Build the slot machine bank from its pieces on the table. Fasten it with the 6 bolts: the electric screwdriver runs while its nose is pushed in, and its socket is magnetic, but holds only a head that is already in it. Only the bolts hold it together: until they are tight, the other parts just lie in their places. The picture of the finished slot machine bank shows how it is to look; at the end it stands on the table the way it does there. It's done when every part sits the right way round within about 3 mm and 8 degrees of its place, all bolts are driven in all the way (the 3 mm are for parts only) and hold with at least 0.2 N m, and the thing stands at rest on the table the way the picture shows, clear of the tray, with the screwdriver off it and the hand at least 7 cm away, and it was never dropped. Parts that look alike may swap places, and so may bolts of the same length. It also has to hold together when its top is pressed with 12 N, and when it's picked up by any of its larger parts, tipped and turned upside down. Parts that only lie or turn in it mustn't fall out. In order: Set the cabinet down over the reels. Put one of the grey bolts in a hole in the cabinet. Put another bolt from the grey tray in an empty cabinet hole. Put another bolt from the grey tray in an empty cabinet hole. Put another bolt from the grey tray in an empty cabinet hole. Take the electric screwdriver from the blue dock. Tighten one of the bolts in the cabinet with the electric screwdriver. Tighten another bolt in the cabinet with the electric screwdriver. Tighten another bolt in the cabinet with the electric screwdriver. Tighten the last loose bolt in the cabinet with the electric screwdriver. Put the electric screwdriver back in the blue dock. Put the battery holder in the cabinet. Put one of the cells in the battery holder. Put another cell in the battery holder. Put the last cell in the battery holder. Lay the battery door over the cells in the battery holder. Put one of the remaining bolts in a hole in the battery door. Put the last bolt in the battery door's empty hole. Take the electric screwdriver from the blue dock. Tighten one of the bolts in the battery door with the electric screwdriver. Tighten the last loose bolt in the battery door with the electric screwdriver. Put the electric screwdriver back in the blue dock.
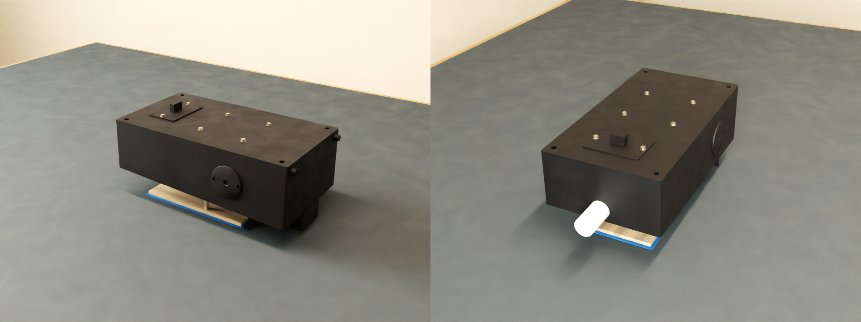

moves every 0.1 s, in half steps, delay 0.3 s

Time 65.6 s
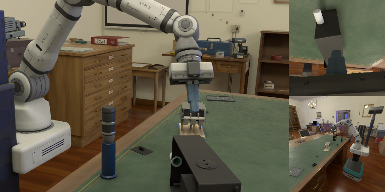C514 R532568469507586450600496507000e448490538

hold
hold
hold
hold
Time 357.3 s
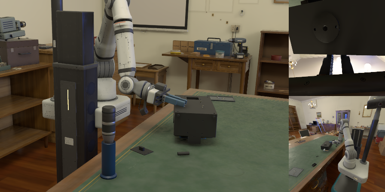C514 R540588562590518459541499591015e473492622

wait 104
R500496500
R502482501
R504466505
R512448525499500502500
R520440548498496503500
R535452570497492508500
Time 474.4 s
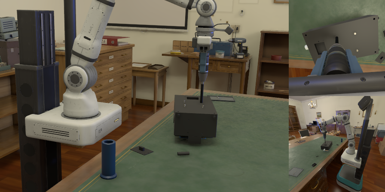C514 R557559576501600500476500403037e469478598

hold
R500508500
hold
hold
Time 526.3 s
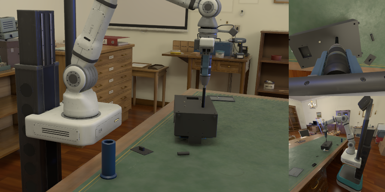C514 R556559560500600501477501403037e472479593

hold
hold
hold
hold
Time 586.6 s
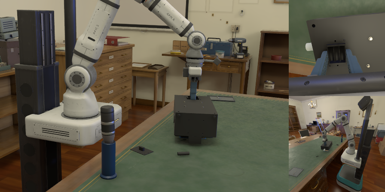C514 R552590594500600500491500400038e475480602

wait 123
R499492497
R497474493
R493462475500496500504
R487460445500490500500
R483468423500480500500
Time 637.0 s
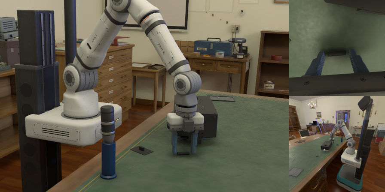C514 R534618519500600500599500515052e484495564

R505480503500500500493
R509478504
R513484502500500500520
R516488501
R518490502500500500522
R517494504
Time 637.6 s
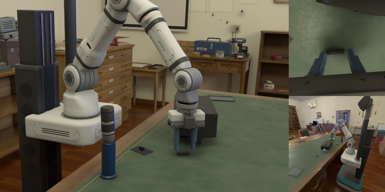C514 R535615520500600500599500515045e484494565

R513496502500500500509
R512498501
R512498501
R509500501
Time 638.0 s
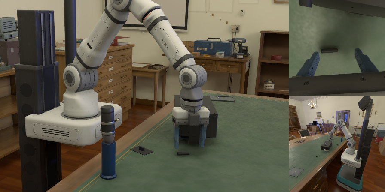C514 R539613520500600500599500515076e485494566

hold
hold
hold
hold
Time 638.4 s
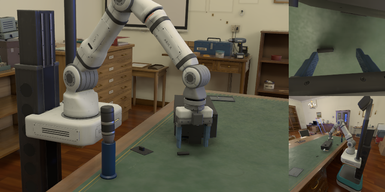C514 R541613521500600500599500515080e486495566

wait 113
R498500499500500500493
R491502499
R483504496500500500479
R479506495
R479510495500500500487
R481512496
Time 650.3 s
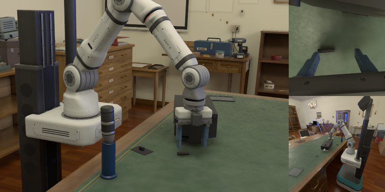C514 R540613520500600500599500515070e486494566

R483512496
R487514498
R491512499
R497510501
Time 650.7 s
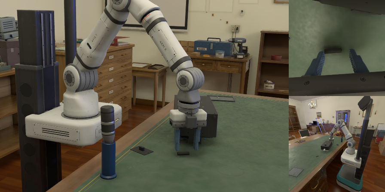C514 R536615519500600500599500515053e484494565

hold
R499504502
R499502502500500500474
hold
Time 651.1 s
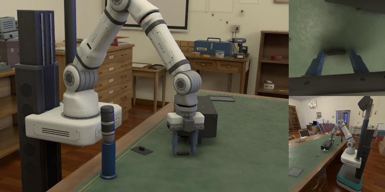C514 R535618519500600500599500515053e484495564

hold
hold
hold
hold
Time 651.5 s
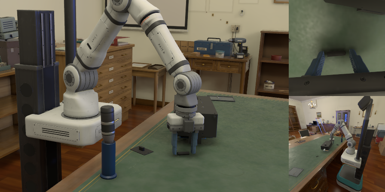C514 R535618519500600500599500515049e485495564

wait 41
R500494500
R500480500
R500460500
R501434506
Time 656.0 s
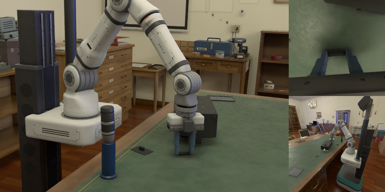C514 R535618519500600500599500515038e484495564

R504416515501502498500
R504408529501506498500
R506410541501508498500
R513416555502508497500
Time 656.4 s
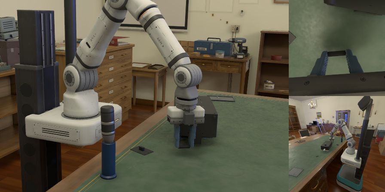C514 R535610520500600500599500515038e481491567

R518428568501508496500
R519442581501510496500
R519454588502510497500
R520466591502510497500
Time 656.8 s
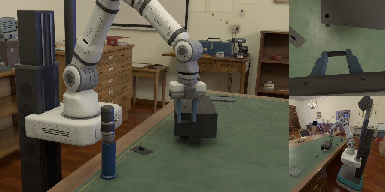C514 R537591528502600500599498510038e473483577

R520474594501508496500
R519480600501508496500
R520484606502510497500
R521492604503510495500
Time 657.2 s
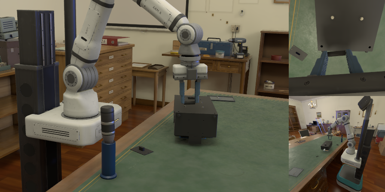C514 R542581546505600500600495503038e468479588

R522496602502508494500
R522500602501508496500
R520504601501506498500
R518518587501504498500
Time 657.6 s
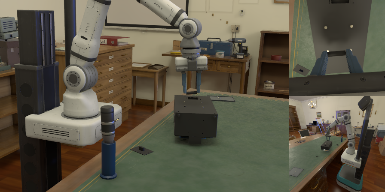C514 R547577568508600500600492496038e464476597

R512528567
R509530540
R506524519
R503514507
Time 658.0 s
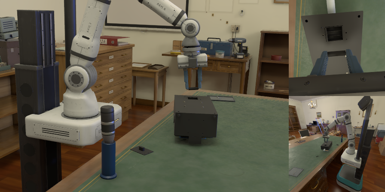C514 R551579589510599499599490491038e464476602

hold
hold
hold
hold
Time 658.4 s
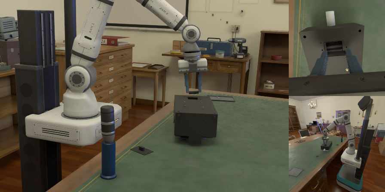C514 R553584594511599499599489491038e467477603

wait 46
R500506500
R497512501
R497516501
R498514499
R500510500
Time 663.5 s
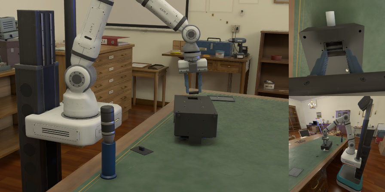C514 R553585594511599499599489491038e468477603

R501508503
R501508503
R500506500
R498504499
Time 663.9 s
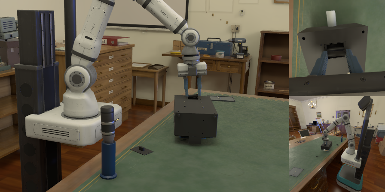C514 R552587594511599499599489491038e469477603

R496502499
R494502501501500503500
R494502501500500507500
R497502501499500512500
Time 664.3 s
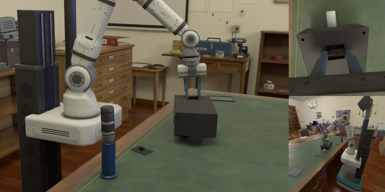C514 R552589595511599499599489491038e470478603

R497502501501500513500
R497504501502500511500
R497504501502500508500
R497506501
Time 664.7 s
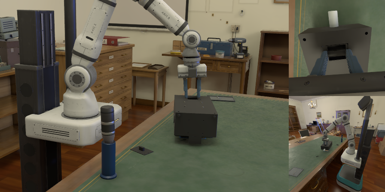C514 R552589595506600499599494491038e471478603

R498504499
hold
hold
hold
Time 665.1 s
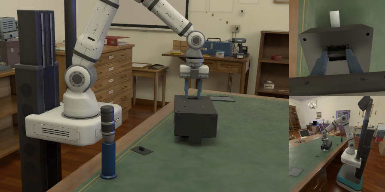C514 R552590595500600501600500491038e474479602

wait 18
R500500500499500502514
R500500500499500502505
R500500500500500500500
hold
R500500500
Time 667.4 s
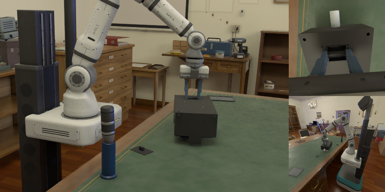C514 R552590595500600500600500491038e475479602

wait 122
R500496500
R499478497
R497456491
R487436474500502500500
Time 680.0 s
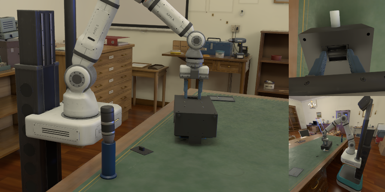C514 R552590595500600500600500491043e475479602

R477432455500506500500
R468440437500510500500
R462452425500514500505
R451462416500520500500
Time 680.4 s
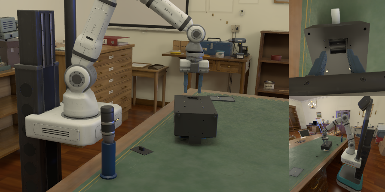C514 R550580591500600500600500490043e467477602

R446468412499526502503
R447476410499532502500
R451484413499536502500
R453490419500536500500
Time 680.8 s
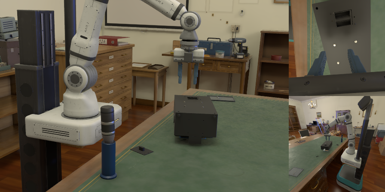C514 R542571577500600501598500480049e459475600

R457494424500536500500
R458498423499538502500
R458500420497538501503
R454498422497538501500
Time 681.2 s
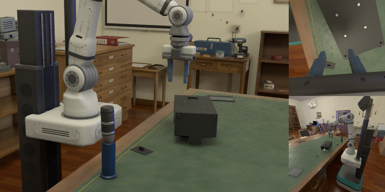C514 R530567557501600502589500454046e453474597

R452494426499538502505
R454492425499536502500
R456494426499536502500
R454494425500538500500
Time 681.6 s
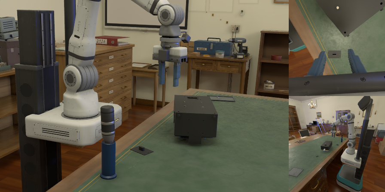C514 R521566543501600501575500433047e451474595

R454494422500538500500
R457496422499536502500
R460496424499536502503
R457498424499536502500
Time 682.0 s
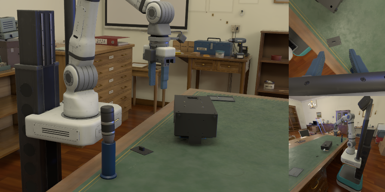C514 R511565527501600501553500415051e451474591

R456500423497538501504
R454498425497538501500
R455496428500536500500
R455496428500536500500
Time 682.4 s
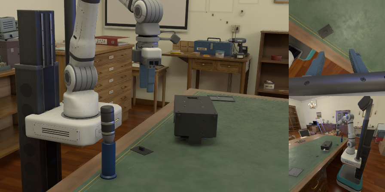C514 R500564509500600501525501403056e452476582

R456498423500538500500
R457500422499538502500
R455500421499536502504
R452498418499536502500
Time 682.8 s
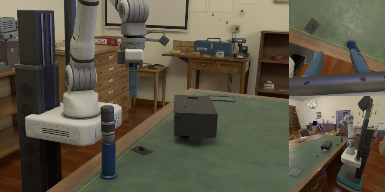C514 R491564495501600501501501400055e452478576

R451498420498536499504
R455500421498538499500
R458502423500538500500
R460508424499536502500
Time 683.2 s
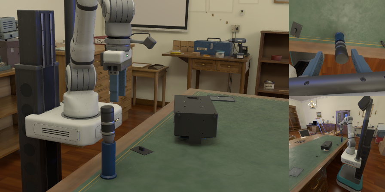C514 R480563478500600501474501403059e451482564

R460516424499536502500
R459522426500536500500
R459528426500538500503
R459536428497538501500
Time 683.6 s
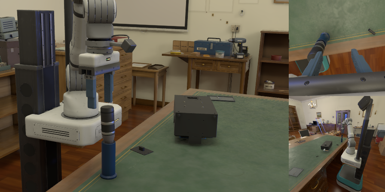C514 R471564462501600500448501414061e450489551

R460544434497536501504
R461558437500534500500
R463572441500534500500
R472586452500530500500
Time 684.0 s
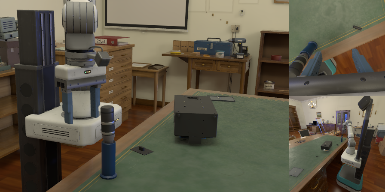C514 R461570446501600500427501432064e447500538

R479594464497524501500
R485596473497518501500
R489592480500514500500
R494584488500508500500
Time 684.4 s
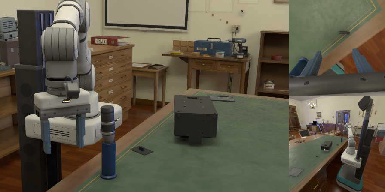C514 R453585434501600501412501452065e445513526

R495570494
R498550499
R500532500
hold
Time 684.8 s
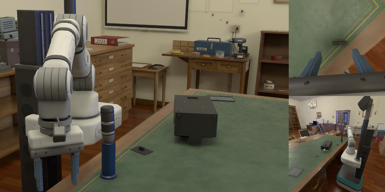C514 R451604430501600500408501461065e444522520

hold
hold
hold
hold
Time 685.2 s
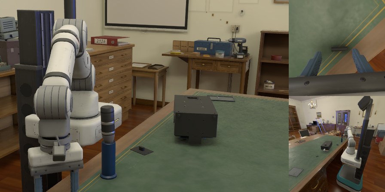C514 R450612429500600500408500461065e444525518

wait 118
R500500500500500500495
R498506499500502500500
R494512498500504500487
R494516498500504500500
R494518498500504500500
R497518498
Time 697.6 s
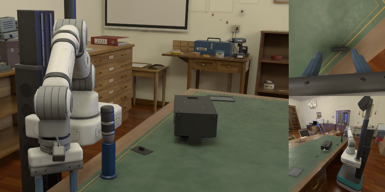C514 R450613429500600500407500462056e444525518

R497518498
R498512499
R501508498
hold
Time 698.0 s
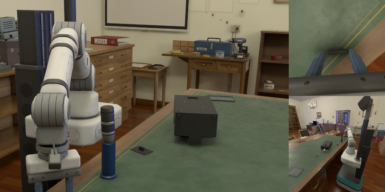C514 R449617429500600500407500464052e443527517

hold
R502500501500500500475
hold
hold
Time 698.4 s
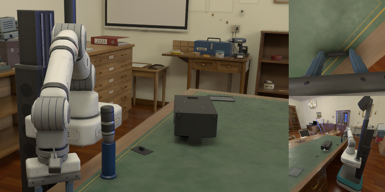C514 R449618429500600500407500464052e443528516

hold
hold
hold
hold
